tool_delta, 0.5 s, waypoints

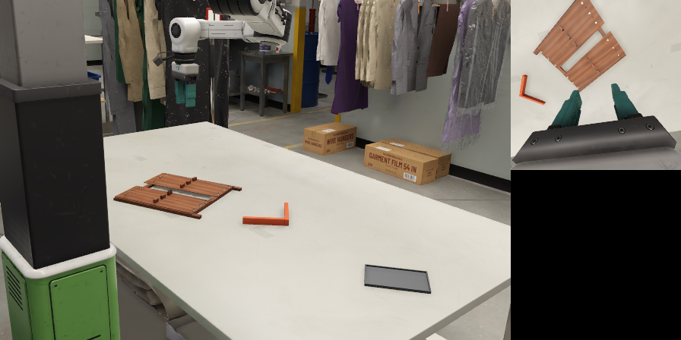R -216 354 1744, 0 100 -1, -58 1 82, 56. Base. Camera 644, 1 32 95, 100 -3 0

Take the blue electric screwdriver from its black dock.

R500500500 B484521500
